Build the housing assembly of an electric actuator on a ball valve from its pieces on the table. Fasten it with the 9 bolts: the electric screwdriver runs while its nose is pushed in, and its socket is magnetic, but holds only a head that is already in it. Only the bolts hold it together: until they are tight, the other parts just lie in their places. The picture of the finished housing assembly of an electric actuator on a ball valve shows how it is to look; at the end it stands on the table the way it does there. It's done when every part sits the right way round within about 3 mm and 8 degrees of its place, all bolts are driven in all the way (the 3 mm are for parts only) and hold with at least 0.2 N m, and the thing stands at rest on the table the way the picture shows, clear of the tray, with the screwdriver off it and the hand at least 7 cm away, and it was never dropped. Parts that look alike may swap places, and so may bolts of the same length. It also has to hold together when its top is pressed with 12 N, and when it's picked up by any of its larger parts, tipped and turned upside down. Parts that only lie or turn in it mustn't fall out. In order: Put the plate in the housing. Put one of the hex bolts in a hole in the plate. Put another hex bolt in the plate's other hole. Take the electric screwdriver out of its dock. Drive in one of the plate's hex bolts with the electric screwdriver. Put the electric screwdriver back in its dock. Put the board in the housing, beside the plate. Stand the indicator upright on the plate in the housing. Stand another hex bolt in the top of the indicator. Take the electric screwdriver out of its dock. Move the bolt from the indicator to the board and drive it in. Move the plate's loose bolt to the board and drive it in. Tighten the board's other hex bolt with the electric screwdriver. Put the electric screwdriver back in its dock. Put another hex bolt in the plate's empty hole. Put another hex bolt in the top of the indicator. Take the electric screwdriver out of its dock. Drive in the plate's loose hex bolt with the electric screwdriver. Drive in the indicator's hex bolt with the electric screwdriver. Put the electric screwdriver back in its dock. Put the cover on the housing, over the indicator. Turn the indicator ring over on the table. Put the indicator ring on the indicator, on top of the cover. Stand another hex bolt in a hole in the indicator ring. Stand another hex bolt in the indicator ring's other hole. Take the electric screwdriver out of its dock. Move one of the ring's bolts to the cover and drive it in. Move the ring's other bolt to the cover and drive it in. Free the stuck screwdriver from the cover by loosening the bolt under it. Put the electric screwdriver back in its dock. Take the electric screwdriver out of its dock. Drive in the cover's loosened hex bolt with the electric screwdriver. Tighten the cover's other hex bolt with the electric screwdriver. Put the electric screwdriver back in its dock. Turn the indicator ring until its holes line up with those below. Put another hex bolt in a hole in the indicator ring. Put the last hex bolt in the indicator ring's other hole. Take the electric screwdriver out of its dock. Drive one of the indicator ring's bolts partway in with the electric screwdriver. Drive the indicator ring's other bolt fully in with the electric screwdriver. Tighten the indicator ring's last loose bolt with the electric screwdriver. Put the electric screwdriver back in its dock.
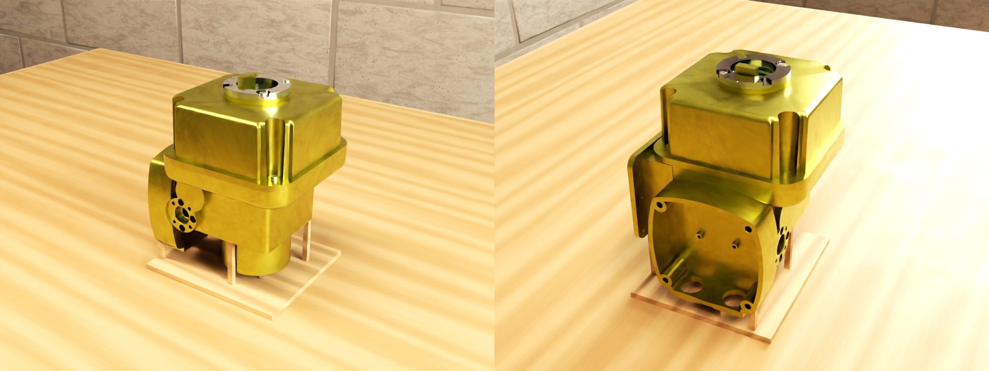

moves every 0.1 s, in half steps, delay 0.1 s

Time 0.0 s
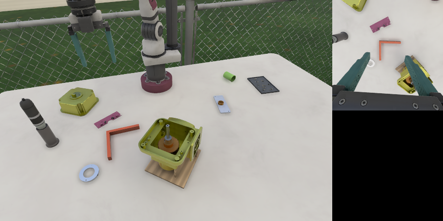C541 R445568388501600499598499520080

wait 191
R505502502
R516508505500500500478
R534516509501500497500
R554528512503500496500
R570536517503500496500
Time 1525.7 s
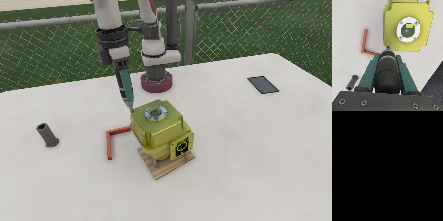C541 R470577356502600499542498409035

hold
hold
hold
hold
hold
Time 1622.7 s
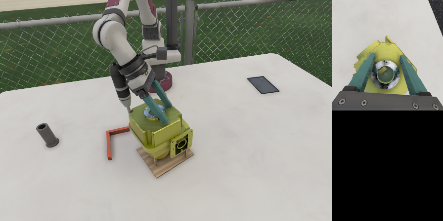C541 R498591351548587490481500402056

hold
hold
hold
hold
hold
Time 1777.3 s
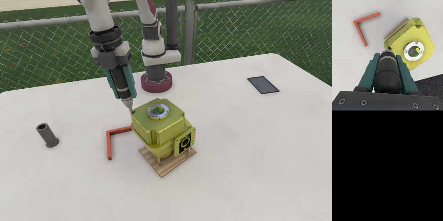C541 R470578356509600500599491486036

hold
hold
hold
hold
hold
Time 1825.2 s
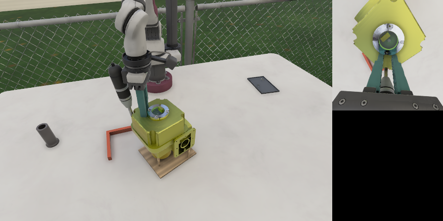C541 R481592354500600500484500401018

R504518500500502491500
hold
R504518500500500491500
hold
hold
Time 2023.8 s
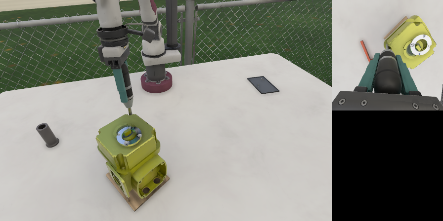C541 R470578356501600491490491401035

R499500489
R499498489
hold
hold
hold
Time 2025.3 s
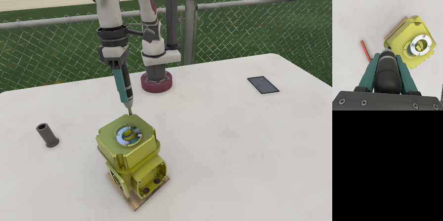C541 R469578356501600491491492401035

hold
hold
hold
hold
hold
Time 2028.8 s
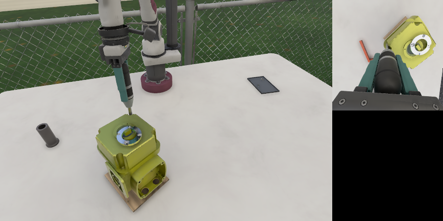C541 R470578357501599489491489401035

hold
hold
hold
hold
hold
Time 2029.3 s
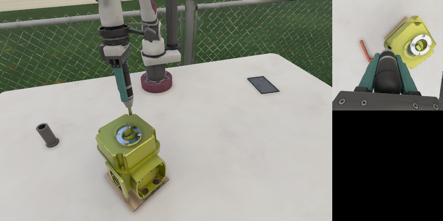C541 R470578357500599489491489401034

R499496489482500501500
hold
hold
R501496490
hold
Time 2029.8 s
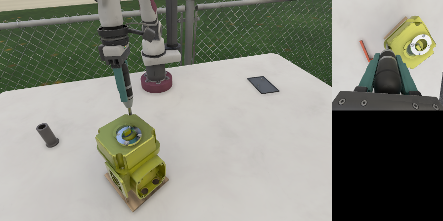C541 R469578356501599489491489401035

hold
hold
hold
hold
R500498491479500502500
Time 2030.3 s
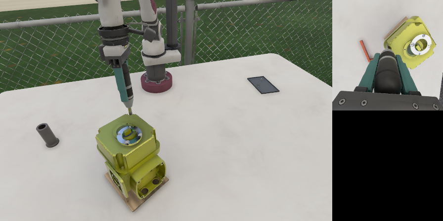C541 R470578357501599489491489401035

R500498491479500502500
R498496492477500503500
hold
hold
R499498489
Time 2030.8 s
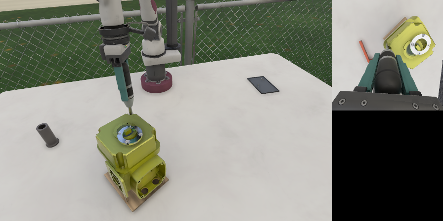C541 R469578356501599487493487401036

hold
hold
hold
hold
hold
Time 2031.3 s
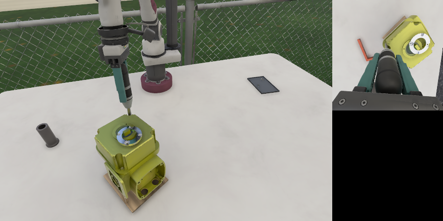C541 R469578357500599487491487401036

hold
hold
hold
hold
hold
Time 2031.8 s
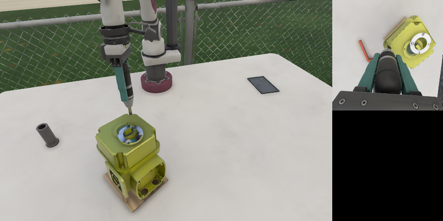C541 R470578357500599487491487401036

hold
hold
hold
hold
hold
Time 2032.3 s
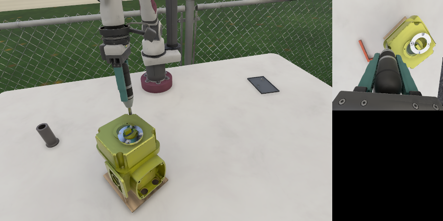C541 R470578357500599487491487401036

hold
hold
hold
hold
hold
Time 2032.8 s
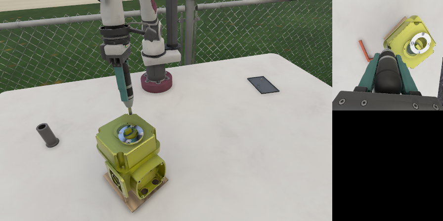C541 R469578356500599487492487401036

hold
hold
hold
hold
hold
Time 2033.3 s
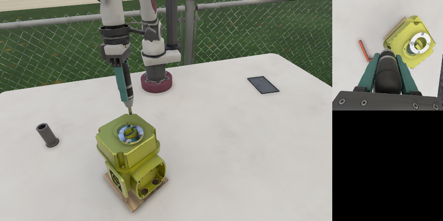C541 R470578357500599487491487401036

R500496491479500500500
R500496491478500501500
R500498491
R513500511478508498500
hold
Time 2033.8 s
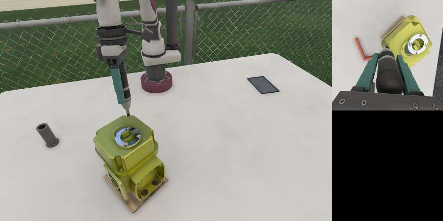C541 R468578355500599484493484401040

R507500501
R500498491
hold
hold
hold
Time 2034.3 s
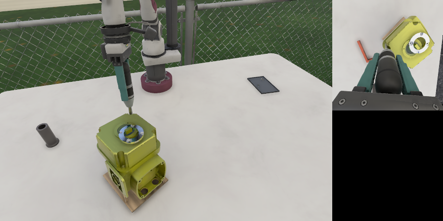C541 R470578357500599484491484402038

hold
hold
hold
R499498489482500501500
hold
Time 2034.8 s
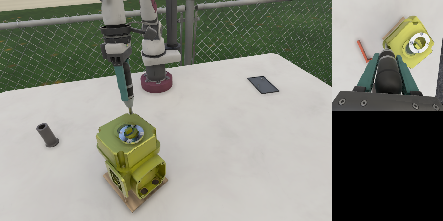C541 R470578357500599484491484402038

hold
hold
hold
hold
R504498500
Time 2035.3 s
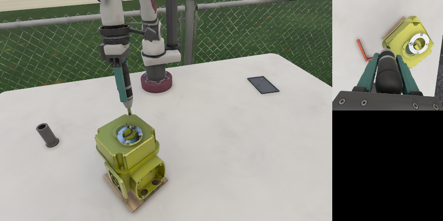C541 R469578356500599484493484401039

hold
hold
hold
hold
hold
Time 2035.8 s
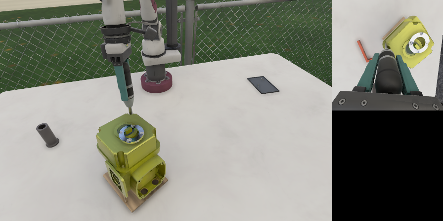C541 R470578357500599484491484402037

hold
hold
hold
hold
hold
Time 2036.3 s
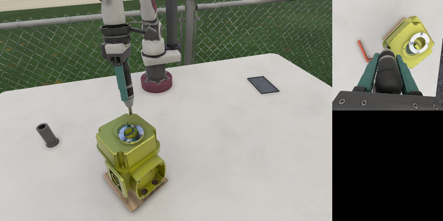C541 R470578357500599484491484402037

hold
hold
hold
hold
hold
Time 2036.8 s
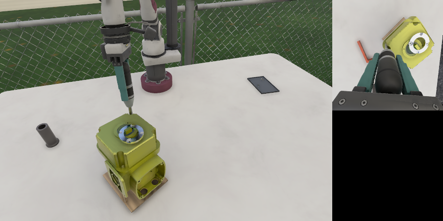C541 R470578357500599484491484402038

hold
hold
hold
hold
hold
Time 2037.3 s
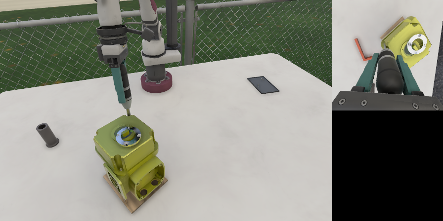C541 R468577354500599483495483402042

hold
hold
hold
hold
hold
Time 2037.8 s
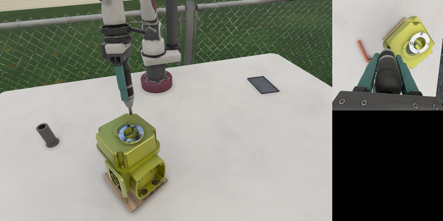C541 R470578357500599484491484402037

hold
hold
hold
hold
hold
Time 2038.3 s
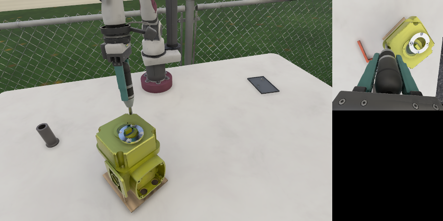C541 R470578357500599484491484402037

hold
hold
hold
hold
hold
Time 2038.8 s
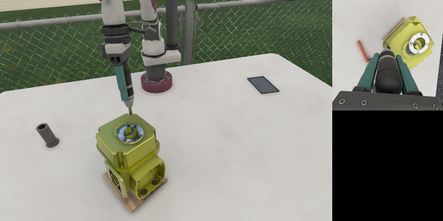C541 R470578357500599484491484402037

hold
hold
hold
hold
hold
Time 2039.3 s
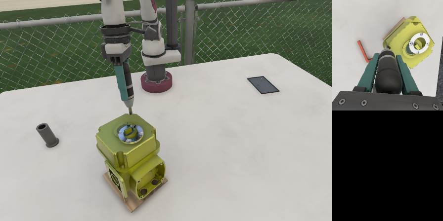C541 R470578357500599484491484402037

hold
hold
hold
hold
hold
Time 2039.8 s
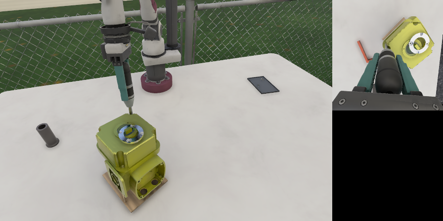C541 R470578357500599483491483402038

hold
hold
hold
hold
hold
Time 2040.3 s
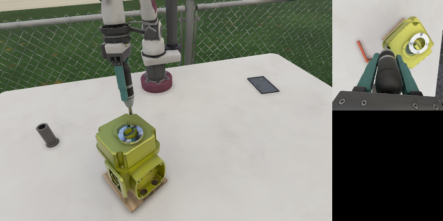C541 R470578357500599484491484402037

R497498490483500502500
R503498496485504501500
R508498502489506501500
R508502502491506500500
R504500498491502500500
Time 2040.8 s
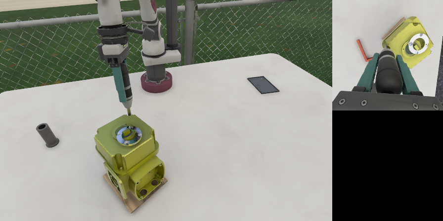C541 R469578356500599487491487401036

R499498489489500501500
R500500491493500499500
R500500491494500501500
R502502495494500501500
R502502495
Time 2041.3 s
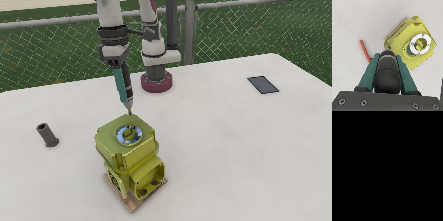C541 R469578356501600490490490401035

hold
hold
hold
hold
hold
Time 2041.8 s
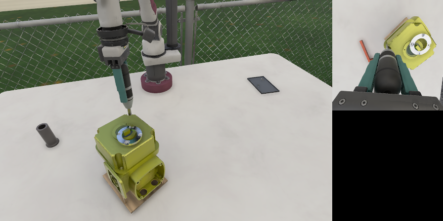C541 R469578356501600491490491401035

hold
hold
hold
hold
hold
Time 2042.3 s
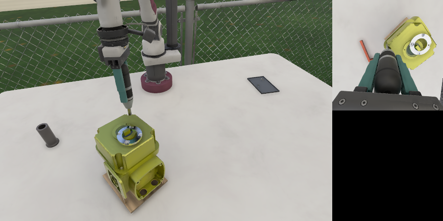C541 R469578356501600491490491401035

hold
hold
R503500496494500501500
R502500495497500499500
R502498495500500500500
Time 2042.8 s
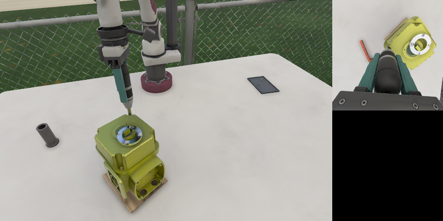C541 R469578356501600491490491401035

R503498496502500499500
R504498498504500500500
R501498497505500502500
R500498496504500503500
R501498497504500503500
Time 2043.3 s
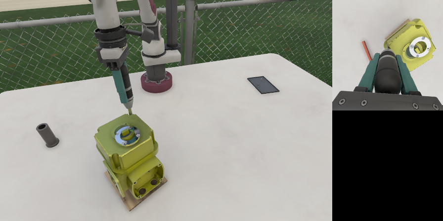C541 R470578355503600496490497401035

hold
hold
hold
hold
hold
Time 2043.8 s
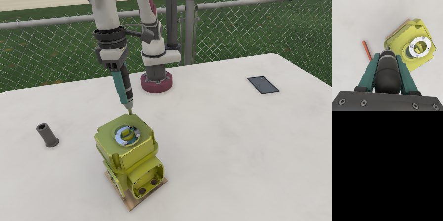C541 R470577355503600497490497400035

hold
R500498500
hold
hold
hold
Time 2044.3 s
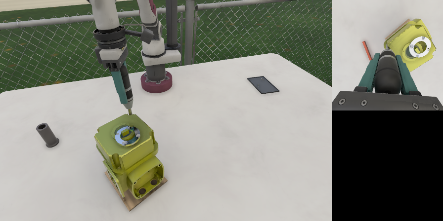C541 R470577355503600497490497400035

hold
hold
hold
hold
hold
